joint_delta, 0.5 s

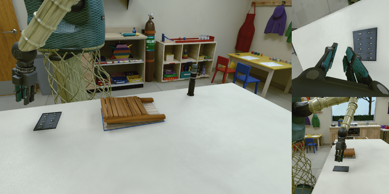R joints 114 38 -61 135 107 -27 100, 25 -660 135, -31 2 -95, 95 -6 -31, 28. Torso joints 783. Base. Camera 689 -1301 517, -13 89 -45, 99 16 2

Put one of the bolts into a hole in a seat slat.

R504475525492482524527500 B500500499
